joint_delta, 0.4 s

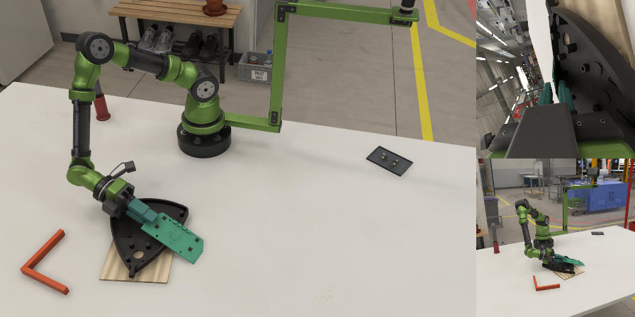R joints 52 52 23 108 30 79 -83, 382 -19 50, 23 92 -32, -7 -31 -95, 16. Camera 1006 356 878, -72 -18 -67, -24 97 0

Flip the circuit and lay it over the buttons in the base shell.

R500500500500500500500484
